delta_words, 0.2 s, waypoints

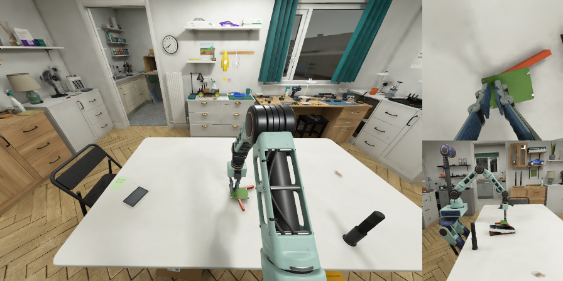R 132 680 538, -1 100 -1, 100 1 0, 12. Base. Head 1 33. Camera 726, 0 54 84, 100 0 0

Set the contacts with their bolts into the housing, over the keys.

R down 1 tipaway 0 close 1 B500500500 E500500
